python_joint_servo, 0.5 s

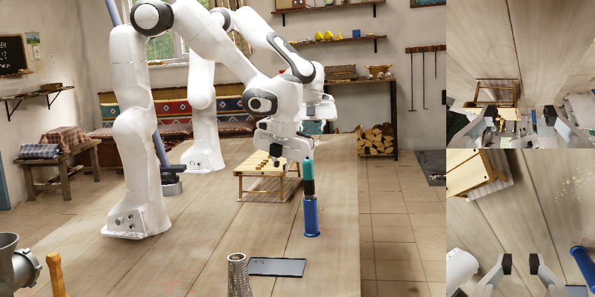R joints 12 1 1 143 15 44 -64, 480 -241 165, -18 14 -97, 89 -39 -22, 22. L joints -9 6 6 138 35 45 -126, 531 337 164, -5 -42 -91, 99 -11 0, 60. Camera 720 -1784 579, -26 94 -22, 97 24 -9
right.servo_j([0.204, 0.023, 0.022, 2.504, 0.261, 0.772, -1.119])
right.gripper.move(0.022)
left.servo_j([-0.156, 0.109, 0.099, 2.415, 0.607, 0.791, -2.205])
left.gripper.move(0.060)

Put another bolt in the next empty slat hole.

right.servo_j([0.131, -0.082, -0.033, 2.658, 0.317, 0.585, -0.618])
